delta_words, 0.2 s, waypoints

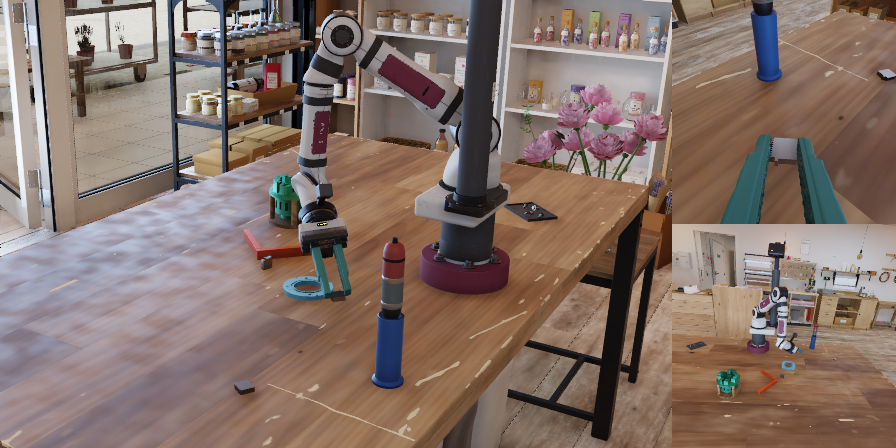R 17 603 1385, 22 49 -84, -98 10 -19, 23. Camera 665, 1 33 94, 100 -3 0

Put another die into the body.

R left 22 up 7 away 24 tipaway 8 ccw 5 tipright 5 close 22
